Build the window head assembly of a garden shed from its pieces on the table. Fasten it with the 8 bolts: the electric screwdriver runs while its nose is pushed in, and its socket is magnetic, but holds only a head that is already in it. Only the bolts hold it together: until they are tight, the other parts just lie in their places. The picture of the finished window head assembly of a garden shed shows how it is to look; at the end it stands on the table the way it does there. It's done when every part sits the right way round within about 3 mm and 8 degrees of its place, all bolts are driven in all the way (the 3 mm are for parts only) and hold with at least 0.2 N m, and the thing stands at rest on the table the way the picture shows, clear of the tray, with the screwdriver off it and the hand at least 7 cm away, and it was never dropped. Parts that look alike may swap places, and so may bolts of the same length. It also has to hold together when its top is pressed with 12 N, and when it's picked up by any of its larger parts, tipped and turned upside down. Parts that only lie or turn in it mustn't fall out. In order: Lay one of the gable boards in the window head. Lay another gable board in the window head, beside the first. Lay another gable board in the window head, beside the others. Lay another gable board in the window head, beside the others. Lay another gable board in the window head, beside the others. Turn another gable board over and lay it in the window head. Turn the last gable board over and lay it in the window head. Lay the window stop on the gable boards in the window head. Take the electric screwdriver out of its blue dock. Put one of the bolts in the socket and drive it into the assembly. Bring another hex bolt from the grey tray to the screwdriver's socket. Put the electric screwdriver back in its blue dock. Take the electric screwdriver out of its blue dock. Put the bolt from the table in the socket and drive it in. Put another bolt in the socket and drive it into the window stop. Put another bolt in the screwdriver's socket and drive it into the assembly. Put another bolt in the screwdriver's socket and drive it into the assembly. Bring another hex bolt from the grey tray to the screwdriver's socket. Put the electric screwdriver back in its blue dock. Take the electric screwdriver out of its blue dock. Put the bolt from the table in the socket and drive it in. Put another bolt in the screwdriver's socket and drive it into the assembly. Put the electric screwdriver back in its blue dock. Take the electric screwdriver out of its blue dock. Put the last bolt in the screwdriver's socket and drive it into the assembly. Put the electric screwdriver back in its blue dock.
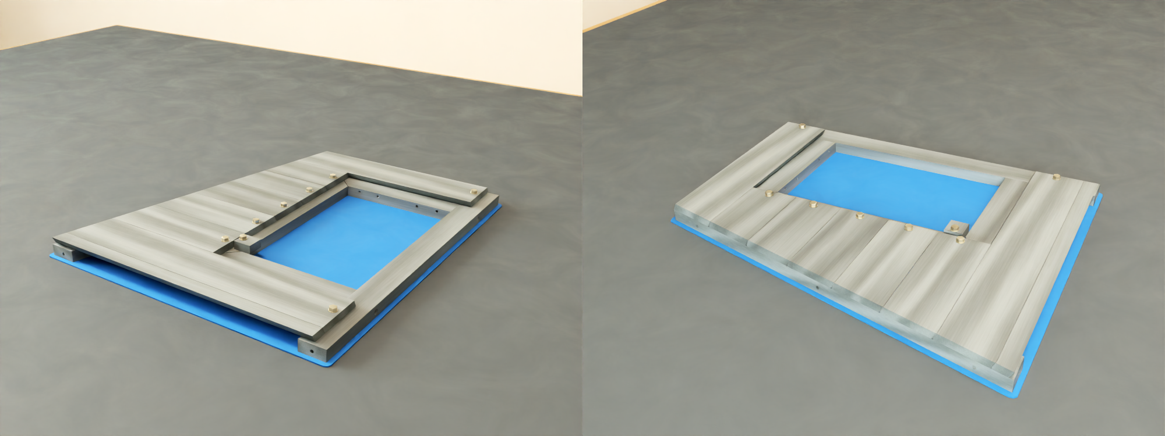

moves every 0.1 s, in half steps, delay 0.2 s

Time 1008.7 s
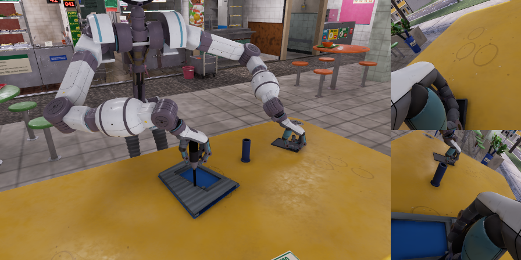C524 R498637485496600504596503526022t521531652i533569653m508577654e369593503 L628672564500599488403503522000t524450633i528434635m509444579e584568679

Ri498491497
hold
Lt501495498
L501500498t501496498i500503499
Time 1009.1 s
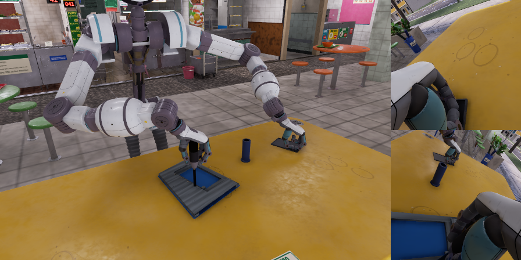C524 R498637485496600503597503526022t521531652i533569653m508577654e369593503 L628672564500599488403503522000t524450633i528434635m509444579e584568679

L501496498
L503486499i500502499
L502474496500502500500
Rt504531490 L492462489503512499500t501497498m500500501
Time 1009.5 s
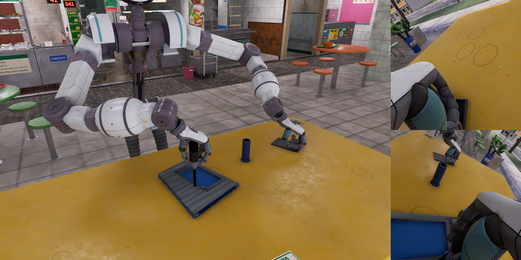C524 R498637485496600503597503526022t521531652i533569653m508577654e369593503 L628671564500599488403503522000t524450633i528434635m509444579e585567679

L479456483504524497500
L470456479504532497500
L466460478504534497500
L465462477504536497500m500500501
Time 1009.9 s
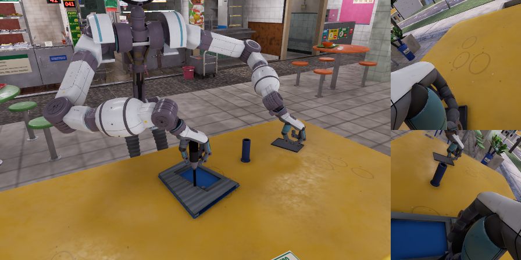C524 R498637485496600503597503526022t521531652i533569653m508577654e369593503 L624662561501600490407504537000t524450633i528434635m509444579e586561681

L464460478504538497500
L460458477503538499500
L458456476503538499500
L456454475503536499500
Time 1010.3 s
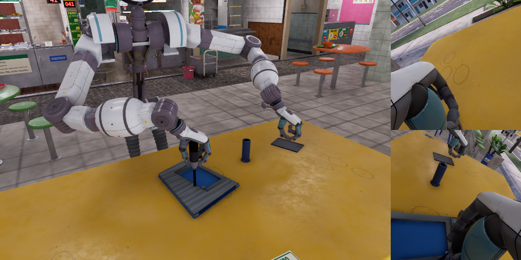C524 R498637485496600503597503526022t521531652i533569653m508577654e369593503 L615651556501600493423505564000t524450633i528434635m509444580e586555684

L451452472500536500500
L448452473500538500500m500501501
L448452475500538500500
L444452478500536500500
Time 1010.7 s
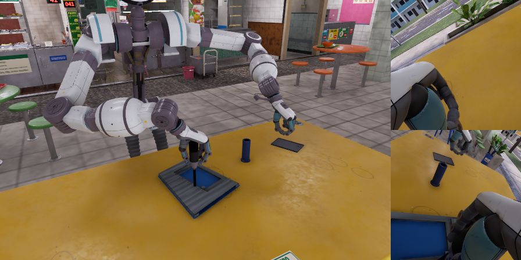C524 R498637485496600503597503526022t521531652i533569653m508577654e369593503 L604641551501600494444506583000t524450633i528434635m509445581e587551685

L443454480500536500500
L442454482500538500500
L443454484500538500500
L445456485499536502500
